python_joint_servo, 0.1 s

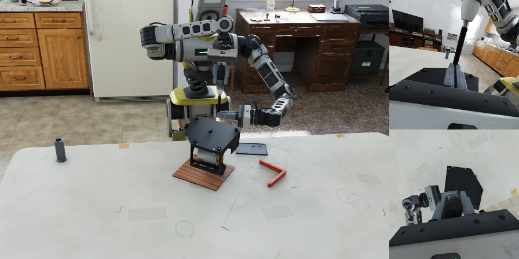R joints 117 12 -86 85 -83 102 -91, 463 -19 422, 31 -10 -94, -30 -96 0, 30. L joints 51 25 -50 74 -42 74 -82, 458 -9 274, -30 -95 -2, -95 30 0, 3. Torso joints 422. Base. Camera 1886 -377 1037, -85 16 -49, 17 99 3
right.servo_j([2.047, 0.216, -1.500, 1.477, -1.457, 1.778, -1.586])
right.gripper.move(0.030)
left.servo_j([0.892, 0.444, -0.872, 1.299, -0.740, 1.289, -1.427])
left.gripper.move(0.003)
torso.move(0.422)
base.move(0.000, 0.000, 0.000)

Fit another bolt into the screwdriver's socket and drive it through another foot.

right.servo_j([2.041, 0.218, -1.505, 1.487, -1.459, 1.772, -1.578])
right.gripper.move(0.000)
left.servo_j([0.885, 0.440, -0.869, 1.297, -0.732, 1.290, -1.435])
left.gripper.move(0.017)
